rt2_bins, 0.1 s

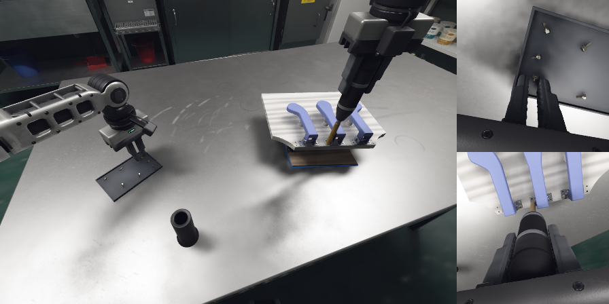R 468 -285 1007, 0 -1 -100, -4 -100 1, 37. L 528 225 775, 1 1 -100, -74 67 0, 12. Base. Head -4 48. Camera 118 -6 1221, 67 -5 -74, -7 -100 0

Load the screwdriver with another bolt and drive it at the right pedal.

0 128 128 127 128 128 128 193 128 128 128 128 128 128 227 128 128 128 128 128
